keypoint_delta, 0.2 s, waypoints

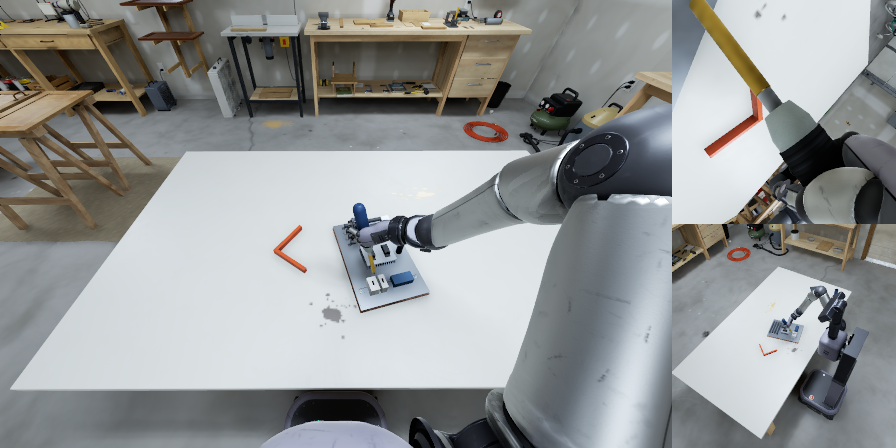R 62 463 390, -32 37 87, -84 31 -44, 0, tips 14 55 98, 17 60 105, 4 32 102, -11 49 102. Base. Head 0 50. Camera 1409, 0 76 65, 100 0 0

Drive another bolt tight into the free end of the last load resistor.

R500498501500502500500501500t502514491i500493499m501496497r500501500
